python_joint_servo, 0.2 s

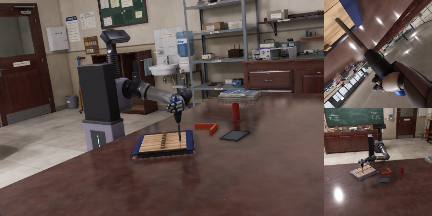R joints 38 67 -66 75 72 -31 -47, -288 -655 196, -94 34 -10, -34 -94 -2, 0, tips 12 50 97, 17 40 99, 4 30 99, -9 39 95. Torso joints 613. Base. Camera -1496 -1586 526, 76 61 -20, 60 -79 -11
arm.servo_j([0.668, 1.162, -1.156, 1.314, 1.260, -0.547, -0.814])
arm.gripper.move(0.000)
arm.move_thumb(0.012, 0.050, 0.097)
arm.move_index(0.017, 0.040, 0.099)
arm.move_middle(0.004, 0.030, 0.099)
arm.move_ring(-0.009, 0.039, 0.095)
torso.move(0.613)
base.move(0.000, 0.000, 0.000)

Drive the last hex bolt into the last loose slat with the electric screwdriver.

arm.servo_j([0.673, 1.163, -1.162, 1.318, 1.265, -0.547, -0.822])
arm.move_thumb(0.021, 0.061, 0.092)
arm.move_index(0.017, 0.037, 0.099)
arm.move_middle(0.004, 0.028, 0.098)
arm.move_ring(-0.009, 0.038, 0.095)
